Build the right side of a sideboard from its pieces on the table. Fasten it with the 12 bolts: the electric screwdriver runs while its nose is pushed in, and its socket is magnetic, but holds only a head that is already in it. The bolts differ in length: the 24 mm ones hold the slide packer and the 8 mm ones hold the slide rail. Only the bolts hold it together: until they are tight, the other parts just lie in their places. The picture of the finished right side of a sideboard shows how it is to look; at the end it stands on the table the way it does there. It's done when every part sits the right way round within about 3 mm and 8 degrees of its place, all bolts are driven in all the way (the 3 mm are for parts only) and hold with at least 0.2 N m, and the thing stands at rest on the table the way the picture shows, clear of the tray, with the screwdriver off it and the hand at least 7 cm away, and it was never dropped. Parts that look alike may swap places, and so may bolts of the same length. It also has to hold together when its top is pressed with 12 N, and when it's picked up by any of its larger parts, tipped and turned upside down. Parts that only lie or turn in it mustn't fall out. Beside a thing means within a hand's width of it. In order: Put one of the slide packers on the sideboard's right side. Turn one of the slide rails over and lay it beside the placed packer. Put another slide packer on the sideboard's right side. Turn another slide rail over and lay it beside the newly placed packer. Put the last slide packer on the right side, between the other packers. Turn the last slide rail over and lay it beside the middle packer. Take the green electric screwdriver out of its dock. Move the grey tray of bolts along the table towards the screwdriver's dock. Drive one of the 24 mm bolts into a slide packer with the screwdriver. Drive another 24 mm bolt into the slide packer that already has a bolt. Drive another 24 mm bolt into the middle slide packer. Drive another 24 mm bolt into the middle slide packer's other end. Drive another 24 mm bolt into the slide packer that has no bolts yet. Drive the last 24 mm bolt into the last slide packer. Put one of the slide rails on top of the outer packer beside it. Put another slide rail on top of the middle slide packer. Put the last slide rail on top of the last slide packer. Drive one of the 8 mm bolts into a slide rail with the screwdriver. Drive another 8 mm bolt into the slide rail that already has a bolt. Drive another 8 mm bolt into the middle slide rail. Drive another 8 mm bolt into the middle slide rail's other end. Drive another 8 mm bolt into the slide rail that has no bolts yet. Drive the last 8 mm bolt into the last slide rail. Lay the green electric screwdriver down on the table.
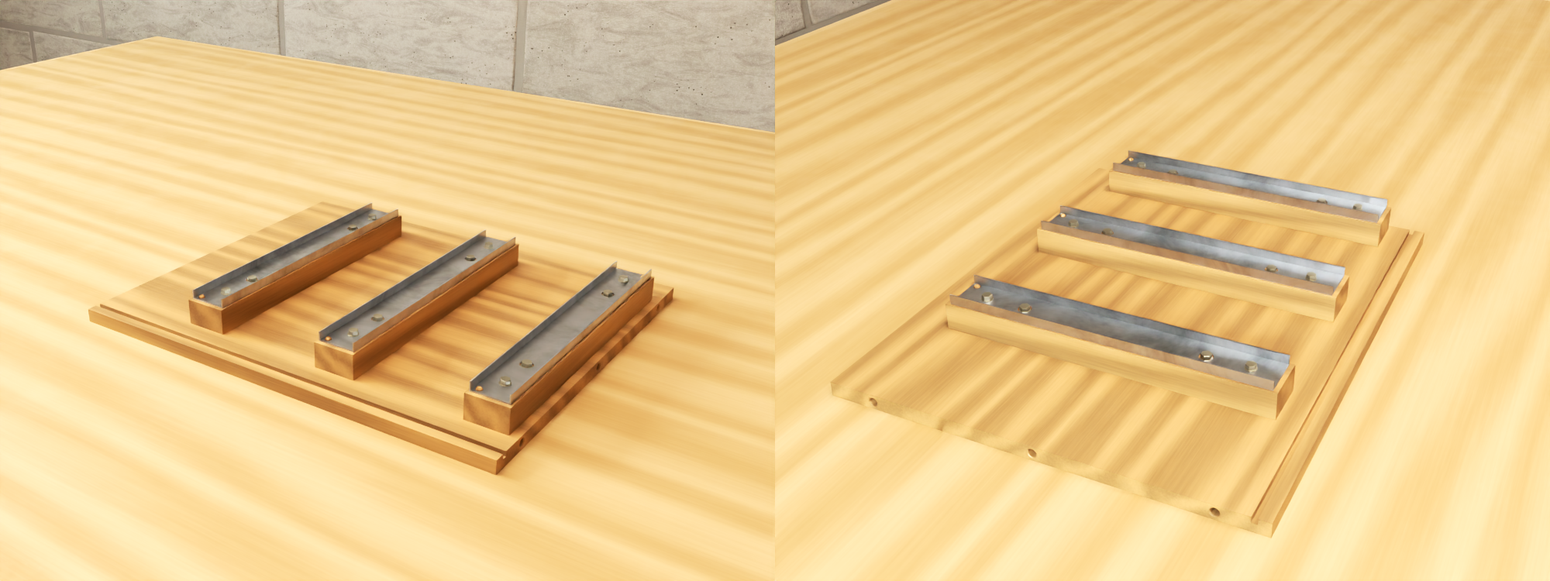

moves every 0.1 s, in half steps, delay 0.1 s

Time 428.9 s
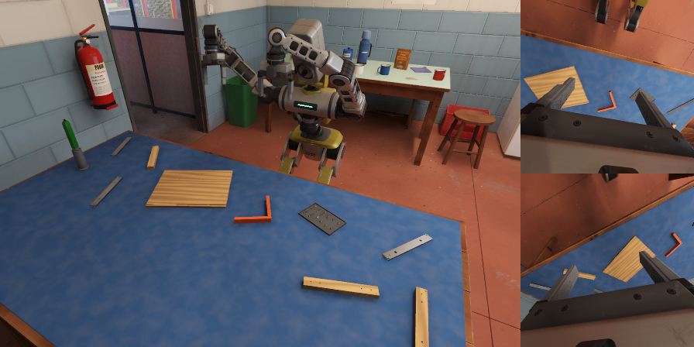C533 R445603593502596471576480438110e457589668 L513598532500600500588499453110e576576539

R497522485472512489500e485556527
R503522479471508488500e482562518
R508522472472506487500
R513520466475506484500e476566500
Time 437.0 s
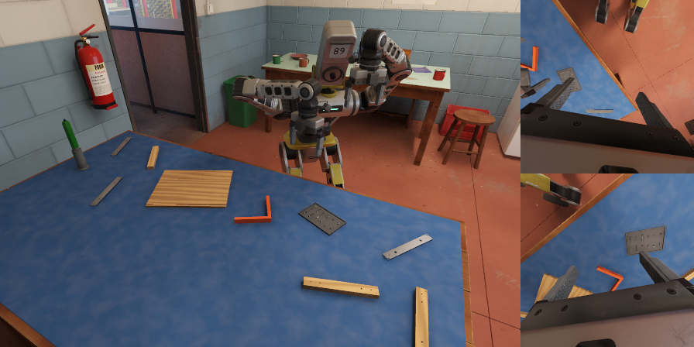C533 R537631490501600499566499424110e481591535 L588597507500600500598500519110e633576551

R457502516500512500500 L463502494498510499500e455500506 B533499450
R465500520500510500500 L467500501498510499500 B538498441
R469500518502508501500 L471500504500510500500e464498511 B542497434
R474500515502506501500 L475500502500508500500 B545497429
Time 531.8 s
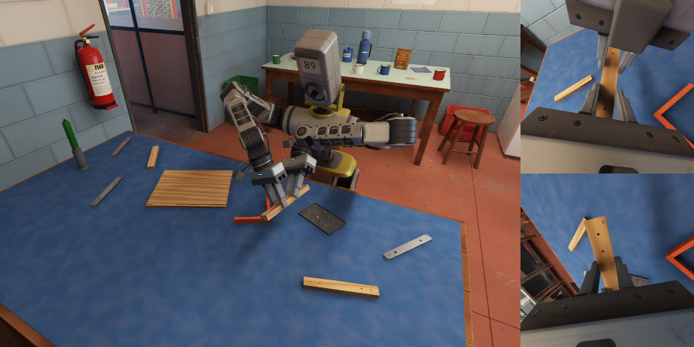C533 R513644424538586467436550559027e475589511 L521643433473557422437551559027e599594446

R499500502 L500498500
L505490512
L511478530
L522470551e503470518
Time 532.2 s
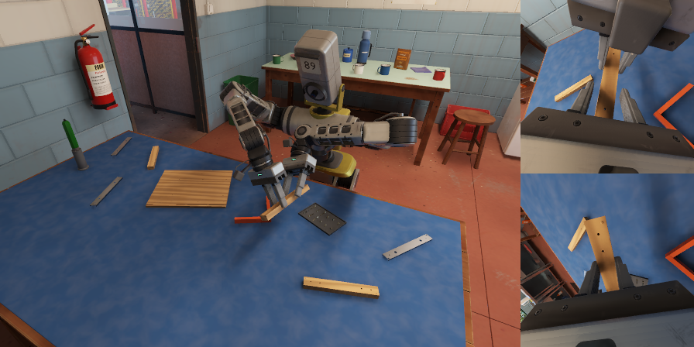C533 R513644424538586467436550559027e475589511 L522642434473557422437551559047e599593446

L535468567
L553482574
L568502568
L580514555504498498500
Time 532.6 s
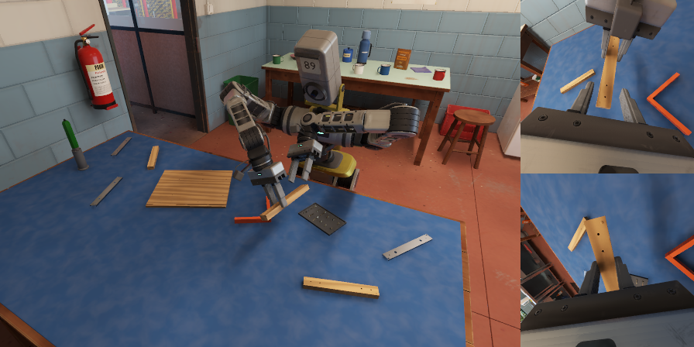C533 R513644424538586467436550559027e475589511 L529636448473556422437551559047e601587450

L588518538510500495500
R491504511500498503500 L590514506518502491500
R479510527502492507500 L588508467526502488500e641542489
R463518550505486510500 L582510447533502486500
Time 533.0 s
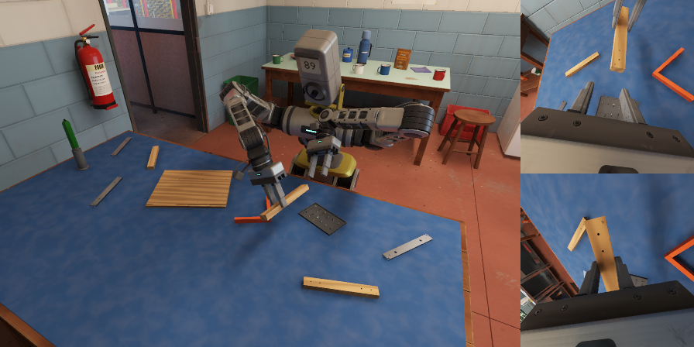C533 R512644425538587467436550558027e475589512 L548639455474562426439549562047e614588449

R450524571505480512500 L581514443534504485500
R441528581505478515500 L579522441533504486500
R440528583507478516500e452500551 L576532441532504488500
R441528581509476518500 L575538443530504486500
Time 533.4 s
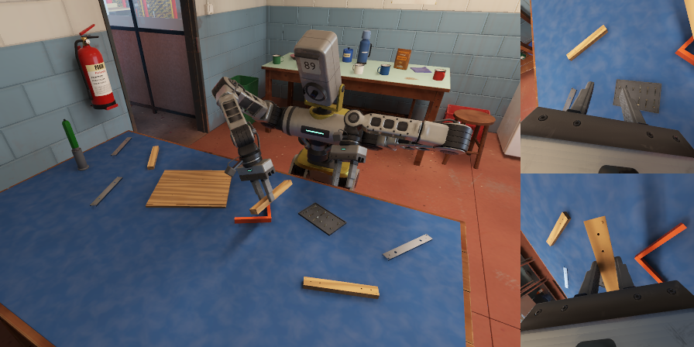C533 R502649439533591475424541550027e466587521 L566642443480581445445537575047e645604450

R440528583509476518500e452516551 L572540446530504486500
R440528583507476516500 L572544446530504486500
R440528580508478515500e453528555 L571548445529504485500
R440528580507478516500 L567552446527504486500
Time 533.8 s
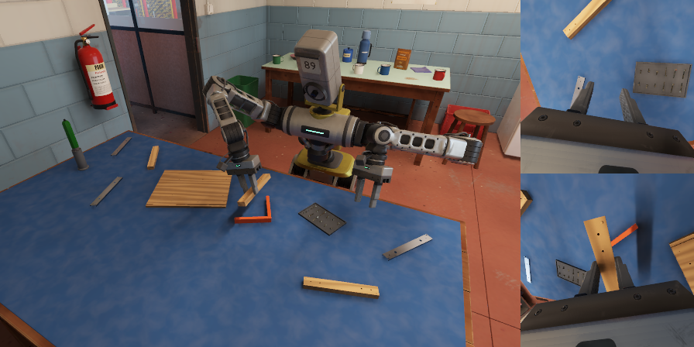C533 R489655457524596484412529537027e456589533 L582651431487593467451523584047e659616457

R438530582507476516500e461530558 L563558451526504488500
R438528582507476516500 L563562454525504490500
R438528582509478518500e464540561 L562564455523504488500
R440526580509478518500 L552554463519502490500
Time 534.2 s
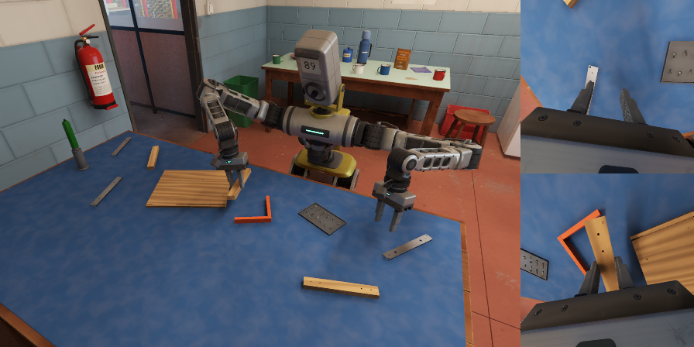C533 R475662474514599492404516521027e447596547 L596664420495599488455509589047e663622459

R438526579507478516500e475542566 L537538471515502492500
R449522567507480514500e479544558 L523522483
R462518551505486510500 L508508494501500498500
R478510529503492505500 L501500498500500500500
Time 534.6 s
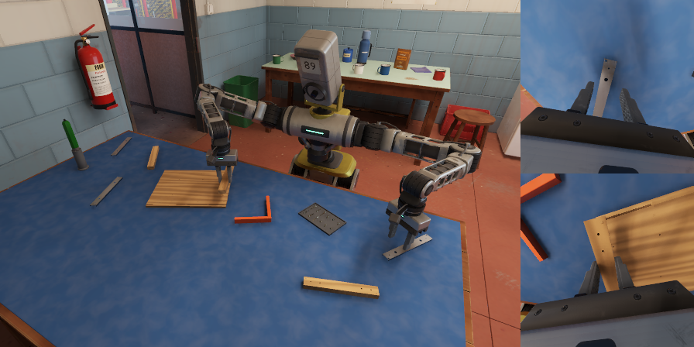C533 R463667491503600498400503506027e441605561 L605673414501600500457501590047e662624458

R491502511
R499500502502500501500
hold
hold
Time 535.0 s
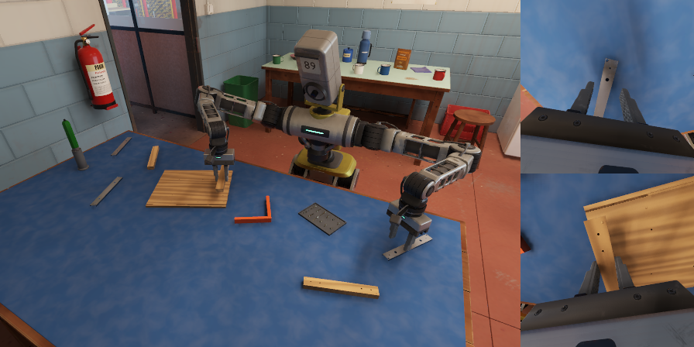C533 R460669495500600500400500502027e440608564 L606673414501600500457500590047e662624458

hold
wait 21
R500504500
R503520500
R504536501502500501500
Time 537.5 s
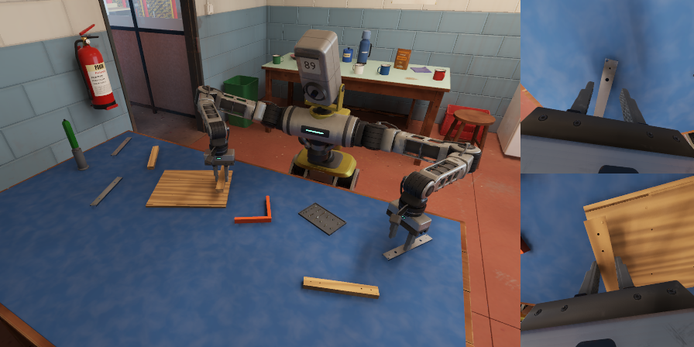C533 R460670495500600500400500502027e440608564 L605673414501600500457501590047e662624458

R503544500
R503542500
R503530500e495520493
R503518500
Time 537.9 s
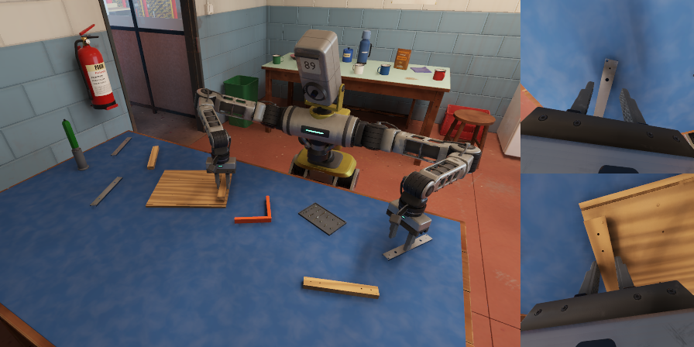C533 R461679495500600501400500502027e439610562 L605673414501600500457501590047e662624458

R502510501
hold
R497502503500502500500
R495502503
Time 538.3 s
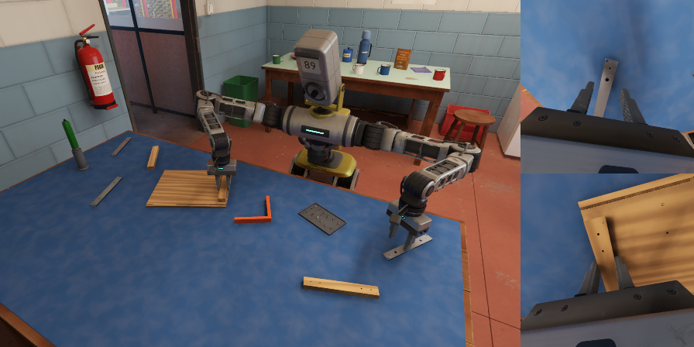C533 R461680495499600501400499502027e439612562 L605673414501600500457501590047e662623458

R496502499
R500502494
R505502497
R508500499500500500500
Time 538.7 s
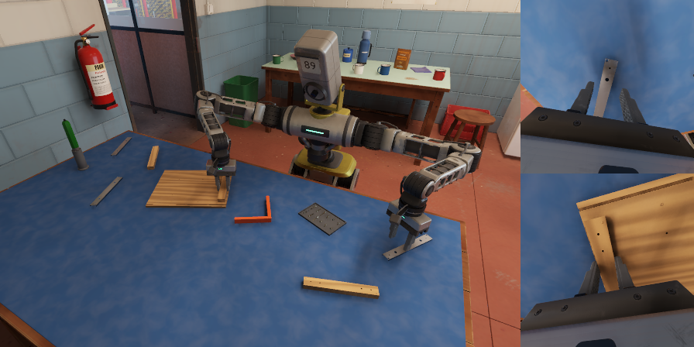C533 R460680494499600501400499503027e439612561 L605673414501600500457501590047e662623458

R505500504
R502502507
R496502505
R493502499
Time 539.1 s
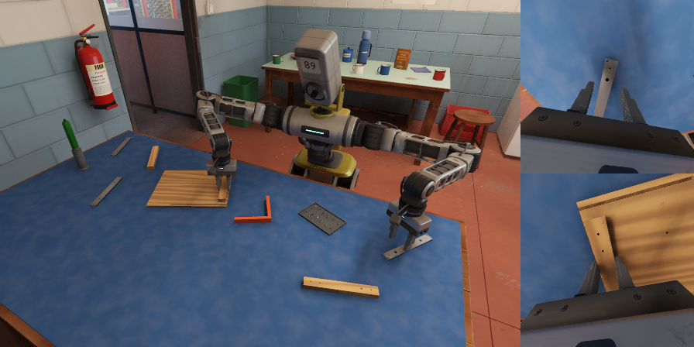C533 R461680495499600501400499502027e439612562 L606673414501600500457501590047e662623458

R495502496
R498502496
R500504497
R500504500
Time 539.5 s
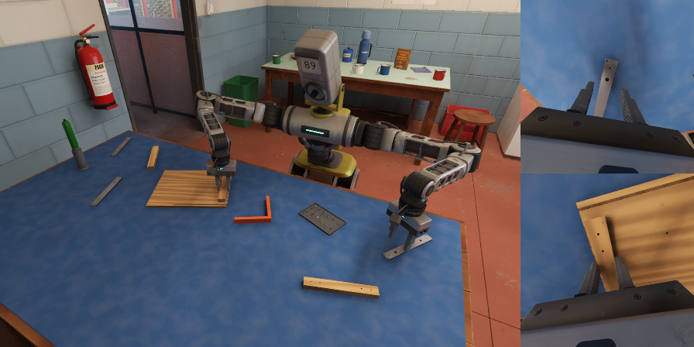C533 R461680495500600501400500502027e439612561 L605673414501600500457501590047e662623458

hold
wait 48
R500504500500502500515 L500502500500500500496
R500504500500502500511 L502512501
L504526501
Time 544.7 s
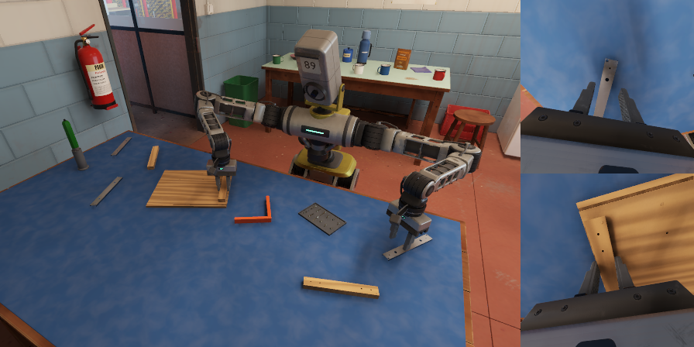C533 R461681495500600501400500503038e439612561 L605674414500600500457501590043e662623458

R500488500500500500500 L506534500
R500470500 L504538498
R498452499 L502536501
R500440500 L500530500500500500489
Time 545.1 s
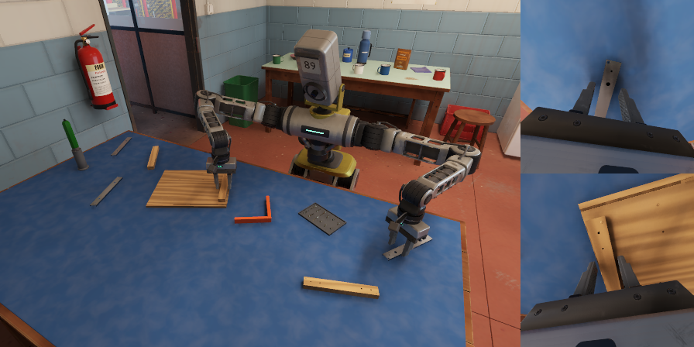C533 R461677495500600501400500503038e439612562 L606681414501600500457500590043e663625459

R500444500 L500518500
R500460500
R500480500
hold
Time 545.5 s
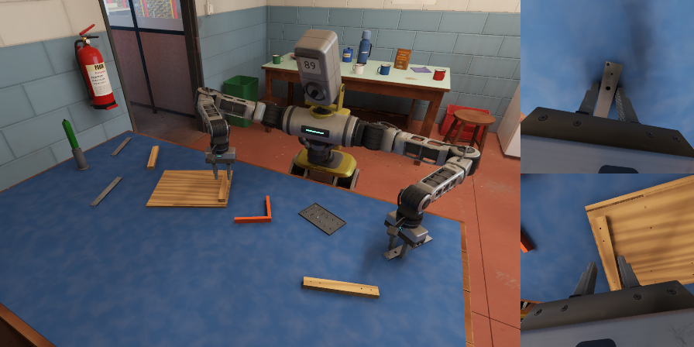C533 R461666495500600501400500503038e439609563 L606684414501600500457501590032e663626459

hold
L500500500500500500468
hold
hold
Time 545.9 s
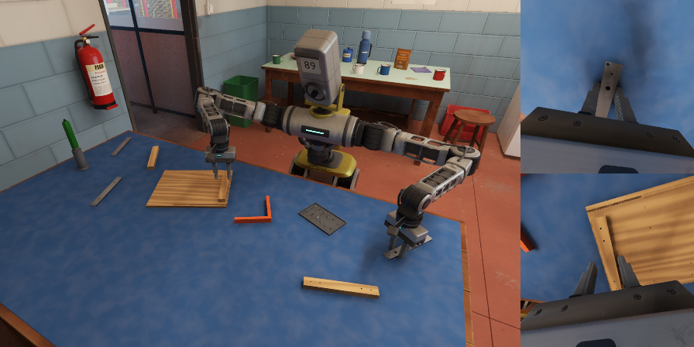C533 R461666495500600501400500503038e440609563 L606684414501600500457500590025e663626459

hold
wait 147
R508498494501504493500 L500486500
R521496484501510483504 L500466500
R539492473505518470500 L495442503499502504500e502484504
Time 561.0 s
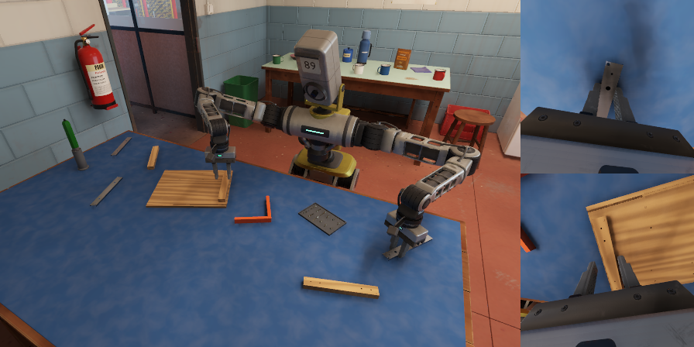C533 R462666494504600501400504505038e440609561 L606682414500600500457501590025e663625459

R555488460506526456500 L484420507497508510500
R564484452506532447500 L460416516492518522500
R567484449506532447500 L437424528486530535500
R567482446506532447500e502512467 L423432534484536544500
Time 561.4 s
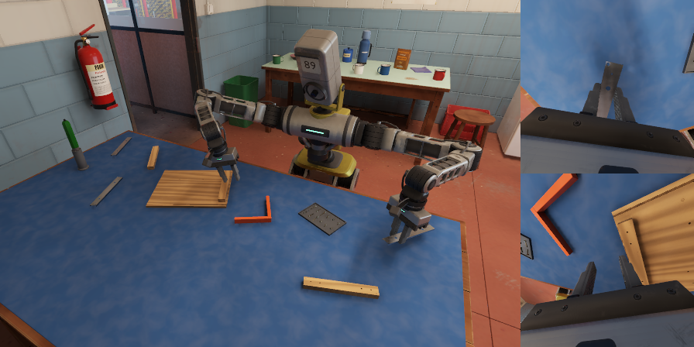C533 R473663486533594502408531523042e440609555 L602668416491600496463500593025e664623460

R565482448507532446500 L419436536484538547500
R564480447507532446500 L416440536483538548500
R562478445505532444504 L414442539481540550500
R561478444504534446500 L415450541481540550500
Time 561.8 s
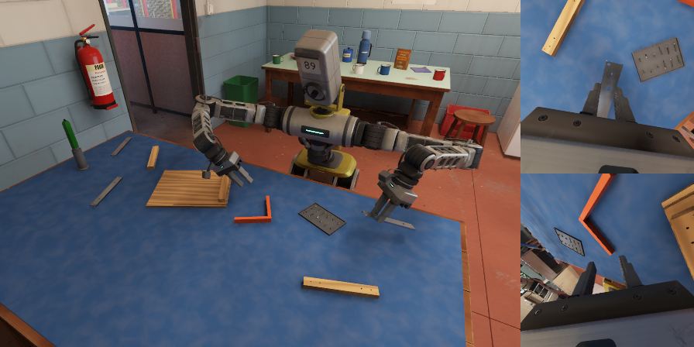C533 R487659474567574495436562545042e440614548 L584653423457590491490505599025e668624464

R559478443506534447500 L417458542481540550500
R559478443507532446500 L417462542481540550500
R559478443505532444500e500540484 L418462543481540550500
R556476443504534446500 L420464545480540551500e492498491
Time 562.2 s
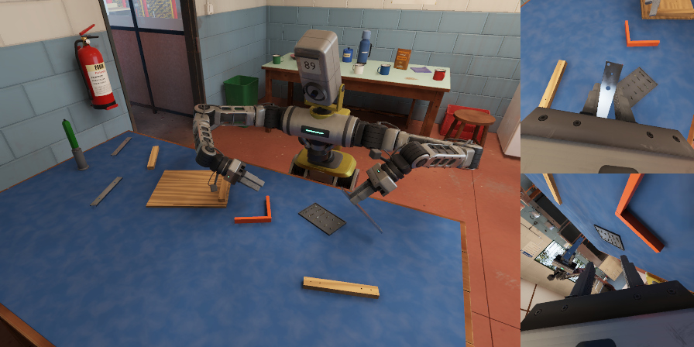C533 R500654462588542478478577560046e439622544 L566644433426567498516521596025e669626466

R552476445506532447500 L423466544480540551500
R543480453505528454500 L423474547481540550500
R531488463506522465500 L424484546481540550500
R520490480503512479500 L427490546481540550500
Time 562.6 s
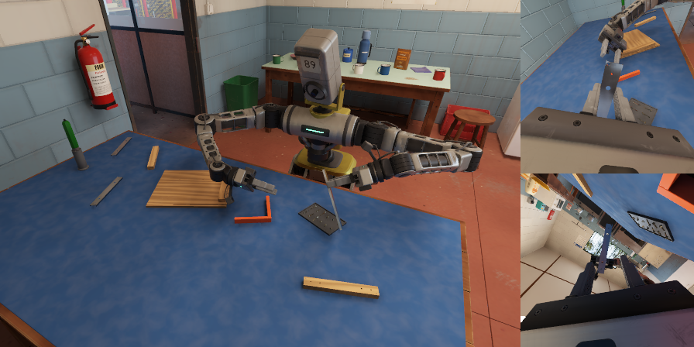C533 R512649450591508458523574563046e440632540 L549636443408536517532544584025e665626461

L430496545483538548500e440534447
R503498500498502499500 L441498539485532542500
L456498530487524534500
L474500518492516522500
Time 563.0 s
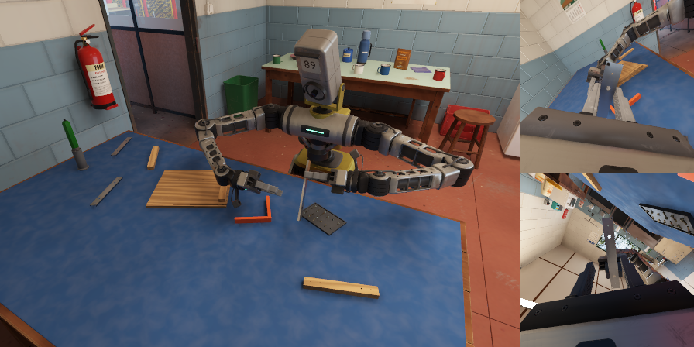C533 R514648447588500453533570563046e441636540 L534635453409507540535566567025e653633451

L489500507
hold
hold
hold
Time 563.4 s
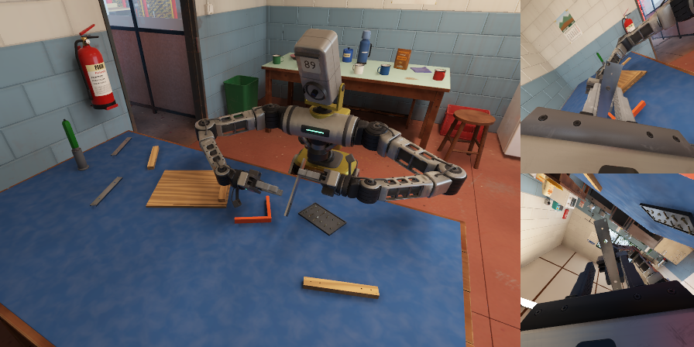C533 R514648447588500453533571562046e441636540 L530634455411500547533571562025e649637448

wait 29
R507502498
R519502493500498500500
R532502488498498499496
R538502483
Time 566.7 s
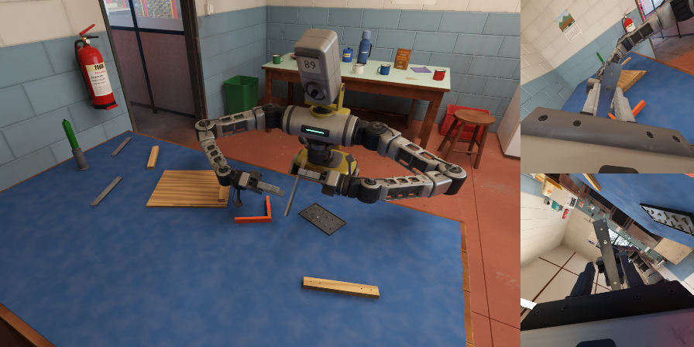C533 R516648447589500453533571563046e441636538 L530634455411500547533571562025e649636448

R537500481500500500495
R533498483
R523498488
hold
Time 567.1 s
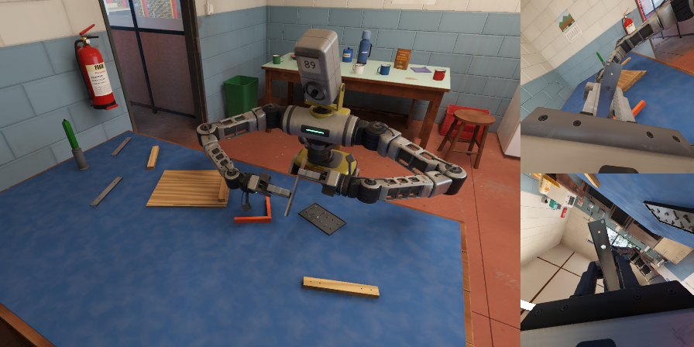C533 R524648443589499454533571562037e444637532 L530634455411500546533571562025e649636448

hold
hold
R500500500500500500495
hold
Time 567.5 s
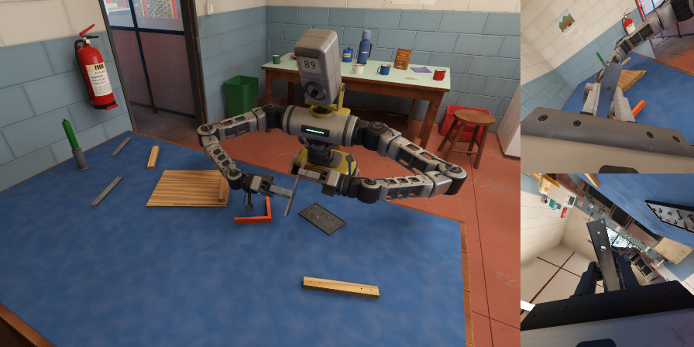C533 R525648442589499454533571562037e444638531 L530634455411500547533571562025e649636448

hold
hold
R500500500500500500468
hold
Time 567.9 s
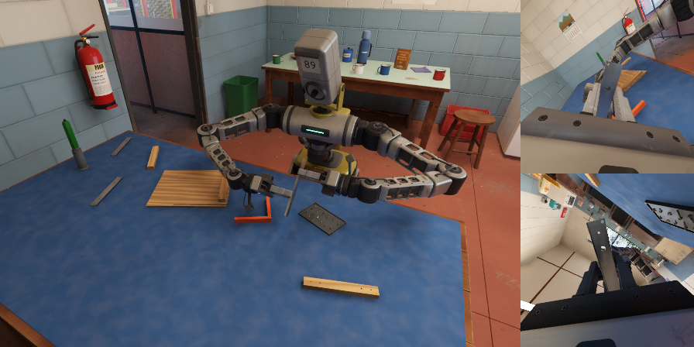C533 R525648442589499454533571562024e444638531 L530634455411500547533571562025e649636448

hold
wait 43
L500500500500500500520
L502500501
L503500500498500499500
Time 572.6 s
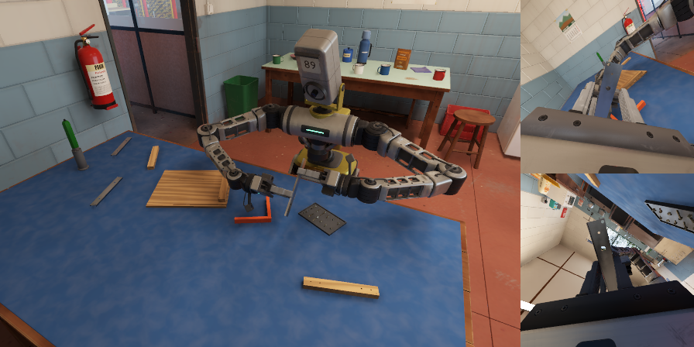C533 R525648442589499454533571562024e444638531 L531634455411500547533571562045e649636448

L516500493
R500500500 L535502480
L554506462503498497500
R499500502 L562514443505494491500
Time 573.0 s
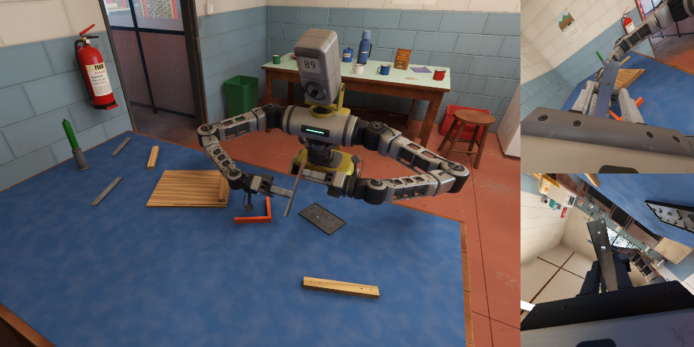C533 R525648442589499454533571562024e444638531 L536635452411501546533571562045e652636450

R484500510 L549528427511488481500
R463502521500498503500 L529542414517482470505e507484504
R441510539497488519500 L517548409519480466500
R428520554493476539500 L517546406519478466500
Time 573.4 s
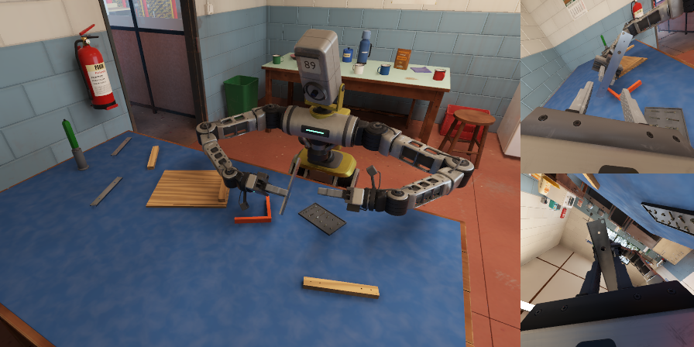C533 R520649446589502455530572563024e443637534 L545642435408512537537558572050e657634453

R421526562493470552500 L518548408519478466500
R419530565493466557500 L520548409519478466500
R417532563493464560500 L521548408520476464500
R416532562493464560500 L521550408520476464500e467482477
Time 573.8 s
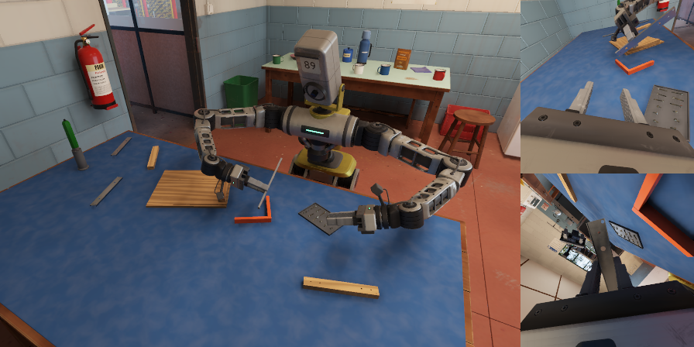C533 R502655459590535475486579560024e440625542 L550652415409532525536537586050e653632451

R414530564493466560500 L520550409519478466500
R410528565493466560500 L521548410519478466500
R409530564493464560500 L521548410519478466500
R408528561493464560500 L521546413517478465500
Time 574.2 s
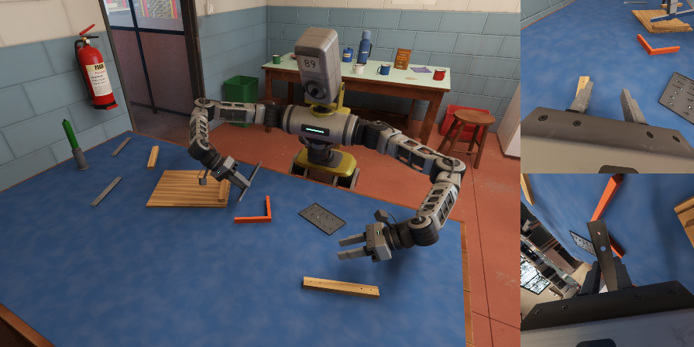C533 R483661473570571493439565546024e439616548 L555663395416552517528514595050e644629445

R407526560493464560500 L517538428515482470500
R405524559493466560500e503480539 L513526448510486479500
R405524559493466560500 L506514471e468496491
R408520556495466559500 L502504491501498496500
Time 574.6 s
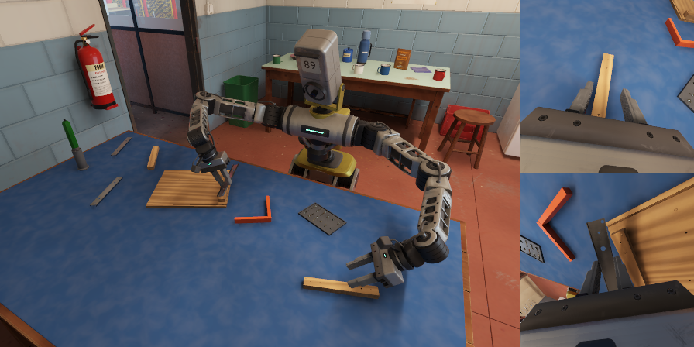C533 R463667486533594501408532523024e439611556 L558671381426566513517500599050e630628439

R424514546495472549500
R444512531496478536500 L500504500500500500500
R470504517497488521500
R489502507499496507500
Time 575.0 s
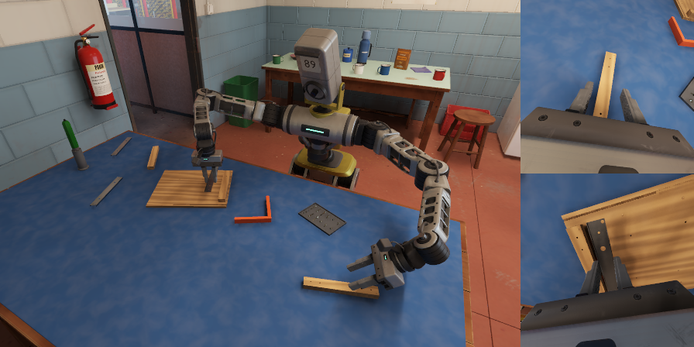C533 R448670495501600501400501504024e439611565 L558671380426566513517500599050e628627439

hold
hold
hold
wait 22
R500506500
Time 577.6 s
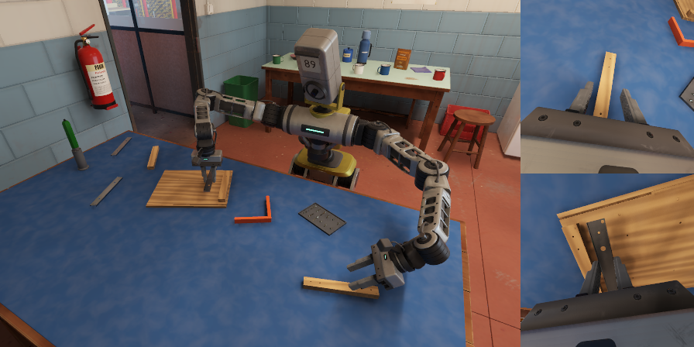C533 R448670495500600500400500503024e439611566 L558671380426566513517500599050e628627439

R502520501
R503534503
R502542501500498500500
R500542500
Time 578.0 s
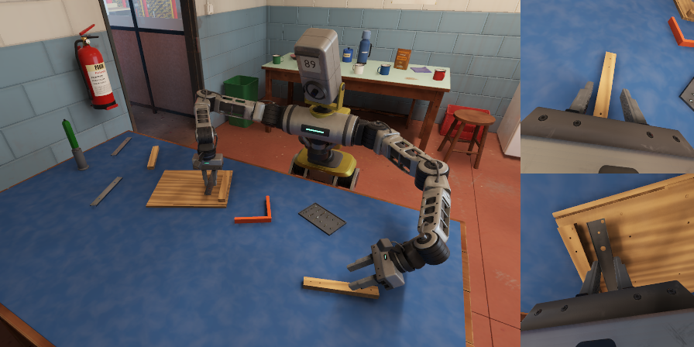C533 R448675495500600501400500503024e438613566 L558671380426566513517500599050e628627439

R500534500
R500522500
R500510500
hold
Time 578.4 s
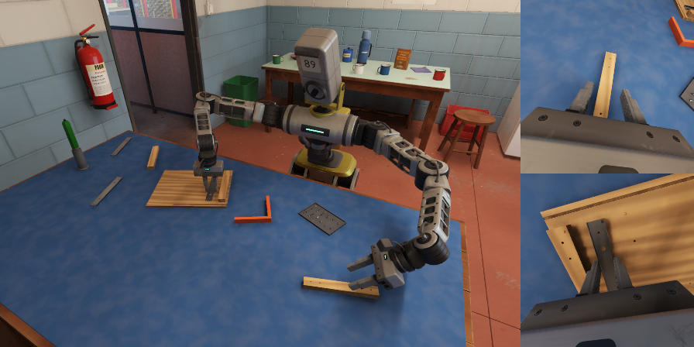C533 R448682495500600501400500502024e438615565 L558671380426566513517500599050e628627439

hold
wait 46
R501500498500500500515 L496502502498500496500
R501500498500500500511 L492508503496500486500
R500494500 L485514503497500476497
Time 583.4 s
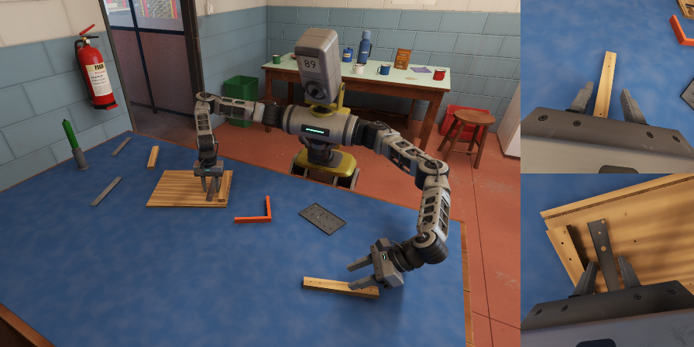C533 R448682495500600500400500502035e438615565 L557672381429570512517500599050e628626439

R499480502 L480518502496500468500
R500462500 L479524503494500466500
R501446498 L482530503493500471500
R500442500 L487534502497500479500
